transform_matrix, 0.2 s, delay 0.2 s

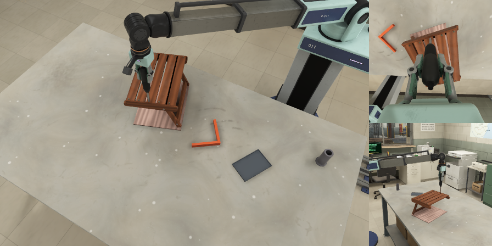R 792 -570 347, -1 0 -100, 12 -99 0, 30. Base. Camera 1379 -60 1177, -48 -27 -83, -50 87 0
matrix: 0.993 0.121 -0.005 0.792 0.121 -0.993 -0.003 -0.570 -0.006 0.002 -1.000 0.347; gripper: 0.030
base: 0.000 0.000 0.000

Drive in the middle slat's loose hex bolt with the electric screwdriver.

matrix: 0.993 0.120 -0.007 0.793 0.120 -0.993 -0.003 -0.571 -0.007 0.003 -1.000 0.341; gripper: 0.019
